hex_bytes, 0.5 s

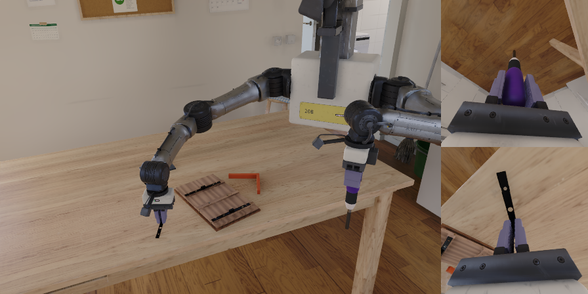R -230 705 942, 0 100 0, -100 0 4, 7. L 334 487 792, -1 100 0, 47 0 88, 34. Base. Camera 763, -2 43 90, 100 4 0

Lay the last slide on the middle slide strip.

5AC5706C37ED7EFB85FFF800800800800800800FC0800800800
